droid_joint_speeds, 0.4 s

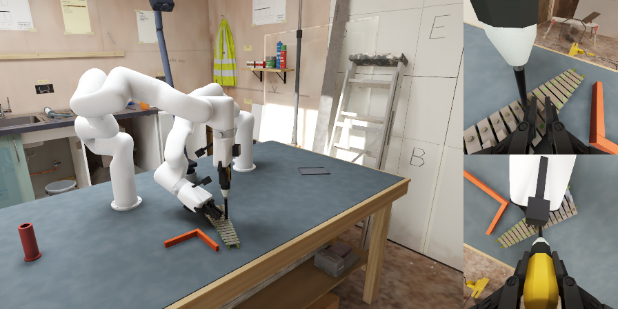R joints 129 -36 -87 120 -39 68 24, 457 -92 188, 0 0 -100, -59 80 0, 33. L joints 91 52 -27 95 -53 59 139, 439 -132 47, 83 36 -43, 44 -90 9, 12. Camera 1304 -710 613, -75 58 -31, 61 79 -2

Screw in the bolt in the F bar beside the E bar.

[0.00, 0.00, 0.00, 0.00, 0.00, 0.00, 0.00, 0.74, 0.00, 0.00, 0.00, 0.00, 0.00, 0.00, 0.00, 0.87]
